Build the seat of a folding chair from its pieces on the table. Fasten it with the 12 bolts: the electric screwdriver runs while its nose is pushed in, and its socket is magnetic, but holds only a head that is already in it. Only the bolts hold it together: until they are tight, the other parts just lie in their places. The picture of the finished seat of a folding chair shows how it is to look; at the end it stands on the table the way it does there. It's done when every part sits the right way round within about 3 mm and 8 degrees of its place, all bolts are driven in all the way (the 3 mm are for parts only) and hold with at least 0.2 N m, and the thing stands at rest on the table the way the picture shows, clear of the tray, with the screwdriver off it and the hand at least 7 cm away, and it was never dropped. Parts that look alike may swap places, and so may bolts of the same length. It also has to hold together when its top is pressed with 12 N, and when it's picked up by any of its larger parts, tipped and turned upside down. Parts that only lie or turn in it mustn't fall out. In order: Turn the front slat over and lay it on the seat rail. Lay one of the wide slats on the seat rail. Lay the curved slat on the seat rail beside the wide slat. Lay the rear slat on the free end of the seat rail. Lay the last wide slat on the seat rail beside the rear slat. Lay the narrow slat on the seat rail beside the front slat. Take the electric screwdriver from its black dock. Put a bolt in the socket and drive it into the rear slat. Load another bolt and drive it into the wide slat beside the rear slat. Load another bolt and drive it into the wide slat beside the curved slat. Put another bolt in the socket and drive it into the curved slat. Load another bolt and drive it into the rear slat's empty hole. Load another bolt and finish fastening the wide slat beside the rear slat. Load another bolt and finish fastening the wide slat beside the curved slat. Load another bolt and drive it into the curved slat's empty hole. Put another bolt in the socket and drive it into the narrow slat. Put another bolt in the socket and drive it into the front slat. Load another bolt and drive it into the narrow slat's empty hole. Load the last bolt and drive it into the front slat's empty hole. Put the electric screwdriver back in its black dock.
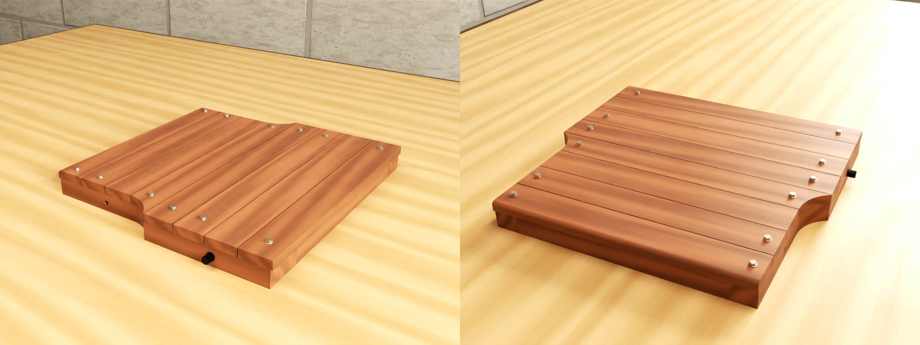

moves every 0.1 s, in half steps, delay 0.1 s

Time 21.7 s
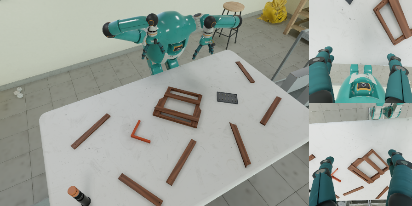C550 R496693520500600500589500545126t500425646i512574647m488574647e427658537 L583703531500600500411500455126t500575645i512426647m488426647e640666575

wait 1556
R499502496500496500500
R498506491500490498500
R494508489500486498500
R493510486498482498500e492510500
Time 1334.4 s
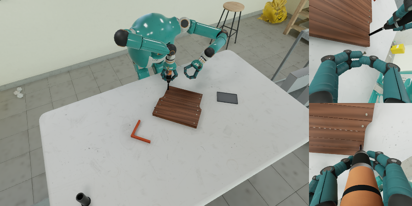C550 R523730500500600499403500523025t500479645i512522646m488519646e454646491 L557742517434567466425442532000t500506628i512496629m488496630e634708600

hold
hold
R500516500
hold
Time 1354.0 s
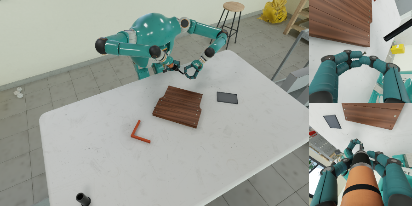C550 R535710503558575532419550529025t500478645i512522646m488519646e427657490 L557742516434567466425442532000t500506628i512496629m488496630e634708600

R524528513
R514518509
R507508506
R503504503 L500498500
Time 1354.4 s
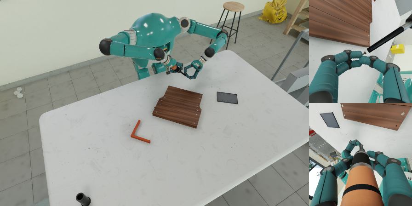C550 R539714505558575532418550529025t500478645i512522646m488519646e431657488 L557742516434567466425442532000t500506628i512496629m488496630e634708600

hold
hold
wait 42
R502500502
R503504503
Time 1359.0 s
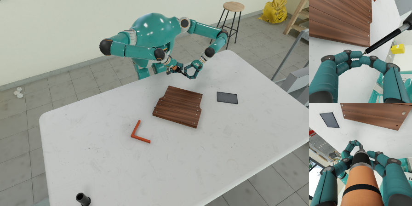C550 R539715506558575532418550529025t500478645i512522646m488519646e432657488 L557742516434567466425442532000t500506628i512496629m488496630e634707600

hold
R502500500
hold
hold
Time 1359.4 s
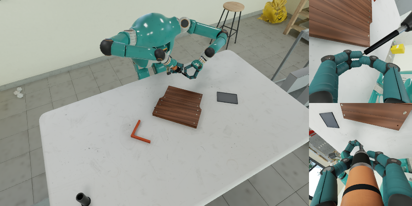C550 R540715506558575532419550529025t500478645i512522646m488519646e432657488 L557742516434567466425442532000t500506628i512496630m488496630e634707600

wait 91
L500502500
Lt500501500i500499500m500499500
Lt500504501i500495501m500495501
Lt500507501i500492501m500492501
Lt500507501i500492501m500492500
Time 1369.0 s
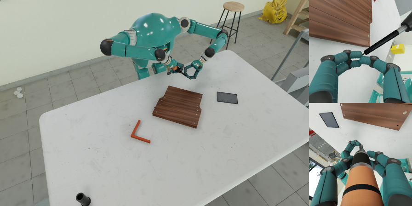C550 R540715506558575532418550529025t500478645i512522646m488519646e432657488 L557742516434567466425442532000t500508629i512493630m488494630e634708600

Lm500495500
Li500498500
hold
hold
hold
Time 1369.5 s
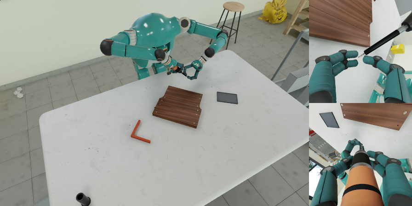C550 R540715506558575532418550529025t500478645i512522646m488519646e432657488 L557742516434567466425442532009t500514629i512487630m488487630e634708600

hold
R496496499 L503496503
R492494498499500504500 L509492506
R487494501494500511500 L518488510507496497500
R485494503490500518500 L532486515513488495500
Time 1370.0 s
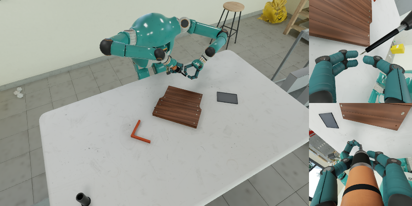C550 R538715506555578530417548528025t500478645i512522646m488519646e432656488 L559740517435568466424442530009t500514629i512487630m488487630e635706602

R480498508483500531500 L548486523524478493500
R474506509477500542500e547442520 L563488532535468489500
R471510510473502549500 L575490539545458483500
R471514510472502553500 L583496542551448480500
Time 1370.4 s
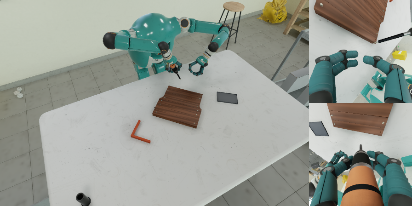C550 R533716507535592520407530523025t500478645i512522646m488519646e438649491 L570738523446578470417444503009t500514629i512487630m488487630e636698606

R477518511473502547500 L587498541550442478500
R481526510477502538500e569484511 L588498539548438476500
R488528508486500526500 L585496541543436472500
R491528502493500515500m500493498 L583498541537436469500
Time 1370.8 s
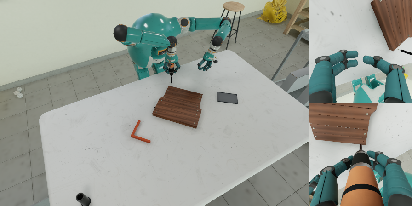C550 R527722509503600502402502521025t500478645i512522646m488519646e456641495 L592738533474595485423470444009t500514629i512487630m488487630e637686611

R496520501 L578498537531440470500
R498512502 L569500531524448473500
R500506500 L553500522517460479500
L536500514511474486500
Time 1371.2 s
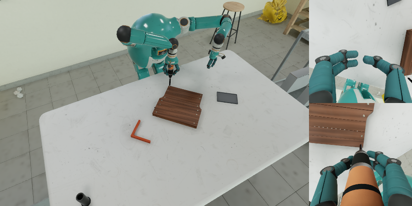C550 R527726509500600500402500521025t500478645i512522646m488519646e458642494 L607738541497600497448496415009t500514629i512487630m488487630e637683612

R500498502i500485495 L519500508506486491500
hold
hold
L500500500
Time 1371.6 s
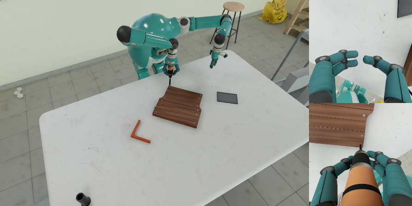C550 R527726509500600500402500521025t500478645i512522646m488519646e458642494 L610738542501600500453500412009t500514629i512487630m488487630e637683612

hold
hold
hold
hold
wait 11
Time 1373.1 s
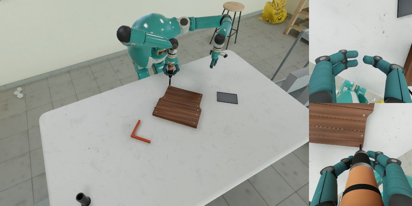C550 R527726509500600500402500521025t500478645i512522646m488519646e458642494 L610738542501600500453500412009t500514629i512487630m488487630e637683612

hold
hold
hold
hold
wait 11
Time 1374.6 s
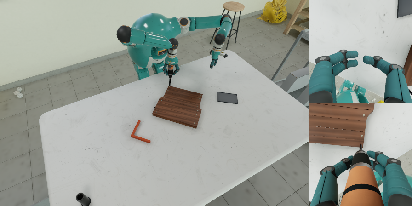C550 R527726509500600500402500521025t500478645i512522646m488519646e458642494 L610738542501600500453500412009t500514629i512487630m488487630e637683612

hold
hold
hold
hold
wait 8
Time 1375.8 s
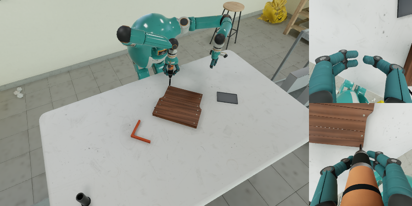C550 R527726509500600500402500521025t500478645i512522646m488519646e458642494 L610738542501600500453500412009t500514629i512487630m488487630e637683612

hold
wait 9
R500500500
R498506500
R498508500
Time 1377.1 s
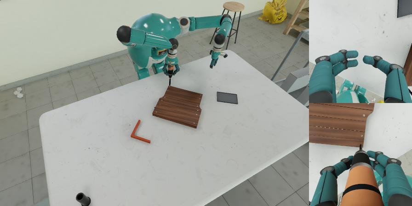C550 R527726509500600500402500521025t500478645i512522646m488519646e458642494 L610738542501600500453500412009t500514629i512487630m488487630e637683612

R498504500
hold
hold
R500498500
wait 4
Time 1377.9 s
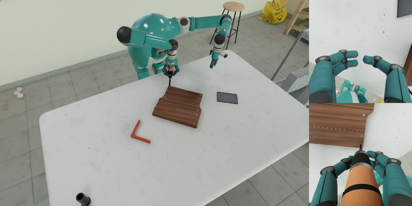C550 R526727509500600500402500521025t500478645i512522646m488519646e458642494 L610738542501600500453500412009t500514629i512487630m488487630e637683612

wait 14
R500500500
R500504500
R498506502
R498508502
R500506500
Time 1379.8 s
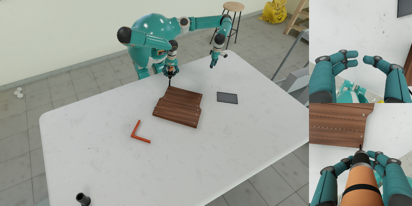C550 R526729509500600500402500521025t500478645i512522646m488519646e458643493 L610738542501600500453500412009t500514629i512487630m488487630e637683612

R500506500
R500510500500500502500
R500514500
R500516500
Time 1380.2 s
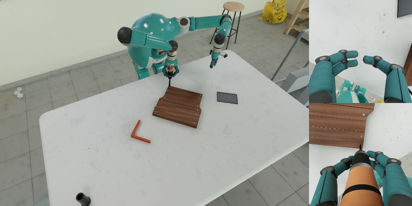C550 R526730509500600500402500521025t500478645i512522646m488519646e459643493 L610738542501600500453500412009t500514629i512487630m488487630e637683612

R498516500
R498516500m500492498
hold
R498518500
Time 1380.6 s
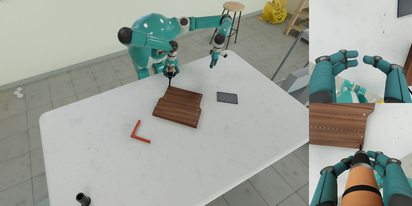C550 R527730509500600499402500521025t500478645i512522646m488519646e459643493 L610738542501600500453500412009t500514629i512487630m488487630e637683612

hold
Rt500515494i500486496m500491497
hold
hold
